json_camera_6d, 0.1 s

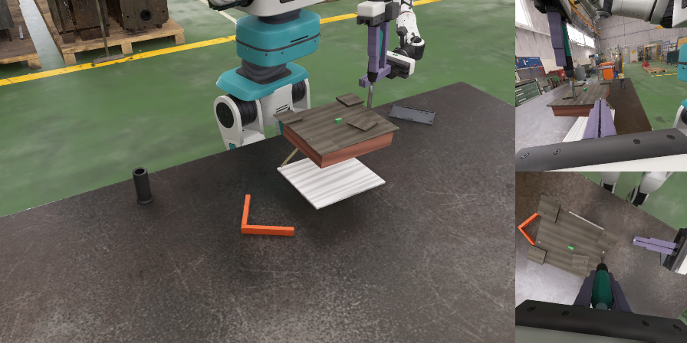R 315 -279 1187, 10 85 51, 69 -43 58, 27. L 320 -269 1357, -73 50 -45, -67 -44 60, 2. Base. Camera 802, 0 -81 -59
{"right": {"position": [0.315, -0.279, 1.187], "rotation": [-0.715, -0.294, 0.634, 0.692, -0.431, 0.580], "gripper": 0.027}, "left": {"position": [0.320, -0.269, 1.357], "rotation": [-0.102, -0.743, -0.661, -0.671, -0.440, 0.597], "gripper": 0.002}, "base": [0.000, 0.000, 0.000]}

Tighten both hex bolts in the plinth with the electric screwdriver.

{"right": {"position": [0.314, -0.280, 1.186], "rotation": [-0.715, -0.295, 0.634, 0.692, -0.431, 0.579], "gripper": 0.000}, "left": {"position": [0.320, -0.269, 1.357], "rotation": [-0.102, -0.743, -0.661, -0.671, -0.439, 0.598], "gripper": 0.000}, "base": [0.000, 0.000, 0.000]}
